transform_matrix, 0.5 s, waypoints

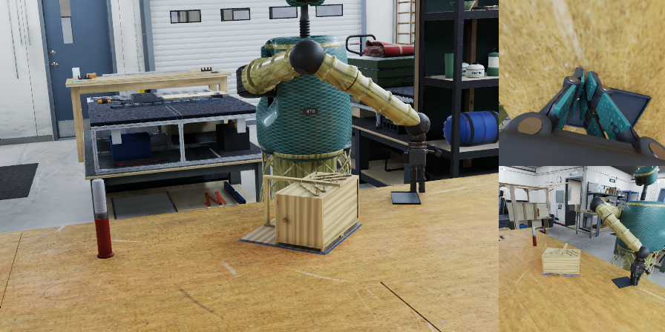R 451 357 29, 1 2 -100, 97 -24 0, 6. Base. Camera 2573 -239 626, -97 0 -22, 1 100 -5
matrix: 0.241 0.970 0.006 0.451 0.970 -0.242 0.018 0.357 0.019 0.001 -1.000 0.029; gripper: 0.006
base: 0.000 0.000 0.000

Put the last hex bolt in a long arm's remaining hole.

matrix: 0.204 0.967 0.152 0.558 0.850 -0.252 0.463 0.246 0.486 0.035 -0.873 0.123; gripper: 0.000
